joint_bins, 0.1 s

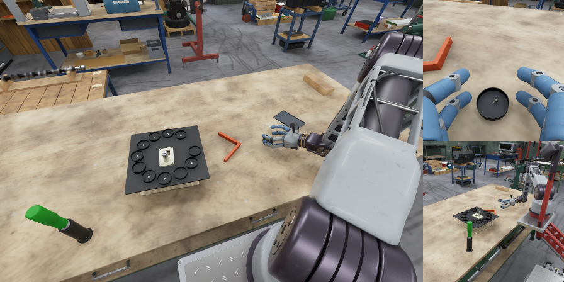R joints 53 69 101 93 65 -79, 754 -301 43, 80 45 -41, 49 -87 0, 63, tips 19 -40 147, 18 40 147, -18 40 146, -18 -40 147. Torso joints 475. Base. Head -18 48. Camera 254 166 684, 64 -21 -74, -31 -95 0

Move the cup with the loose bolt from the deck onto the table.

128 129 127 128 128 128 129 128 128 128 128 128 128 128 128 128 128 128 128 128 128 128 128 128 128
